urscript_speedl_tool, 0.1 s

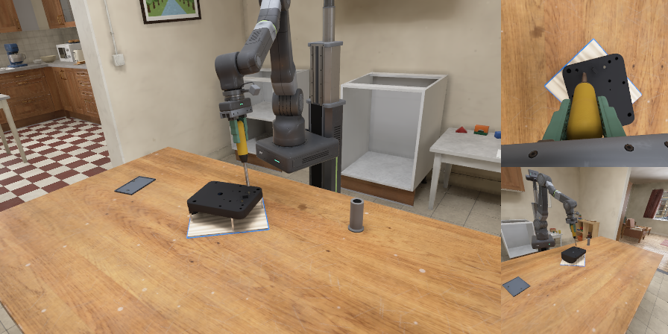R -60 360 1064, 7 98 -17, -56 -11 -82, 33. Base. Camera 630, -3 40 92, 100 8 0

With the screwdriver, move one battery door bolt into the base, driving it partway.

speedl(in_tool([-0.012, -0.006, 0.046, 0.00, 0.00, 0.00]), a=5)
rq_move(201)
set_base([0.000, 0.000, 0.00])
